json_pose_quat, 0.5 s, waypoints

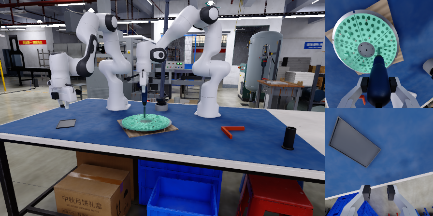R 559 -422 135, 0 0 -100, 34 94 0, 30. L 330 -35 209, 1 0 -100, -97 -25 -1, 36. Camera 1406 326 380, -95 -21 -24, -22 97 1
{"right": {"position": [0.559, -0.422, 0.135], "rotation": [0.001, 0.171, 0.985, -0.002], "gripper": 0.030}, "left": {"position": [0.330, -0.035, 0.209], "rotation": [0.003, -0.790, 0.613, -0.006], "gripper": 0.036}}

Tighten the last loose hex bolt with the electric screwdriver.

{"left": {"position": [0.317, -0.048, 0.228], "rotation": [0.004, -0.790, 0.613, -0.005], "gripper": 0.027}}
